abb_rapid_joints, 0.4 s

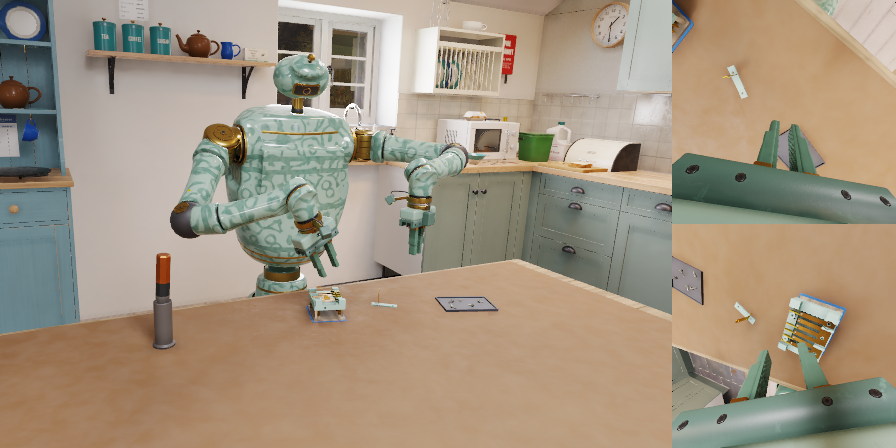R joints 60 33 -53 105 108 -106 80, 476 -85 124, -1 43 -90, 21 -88 -42, 36. L joints 96 43 -93 107 118 -103 116, 479 189 143, 0 0 -100, -34 94 0, 13. Torso joints 277. Base. Camera 1618 -724 549, -84 49 -23, 49 87 4
T_ROB_R: MoveAbsJ [60.1,33.0,-52.9,105.5,108.1,-105.8,80.2], vmax, fine, tool0;
T_ROB_R: g_MoveTo 35.9;
T_ROB_L: MoveAbsJ [96.2,43.3,-93.2,107.2,118.0,-103.3,116.2], vmax, fine, tool0;
T_ROB_L: g_MoveTo 13.3;
Set_torso [277.3];
Set_base [0.0,0.0,0.0];

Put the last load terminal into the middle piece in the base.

T_ROB_R: MoveAbsJ [46.6,37.0,-34.0,104.3,118.7,-96.3,35.5], vmax, fine, tool0;
T_ROB_R: g_MoveTo 26.9;
T_ROB_L: MoveAbsJ [89.4,29.6,-89.9,98.8,112.8,-104.5,85.1], vmax, fine, tool0;
T_ROB_L: g_MoveTo 13.7;
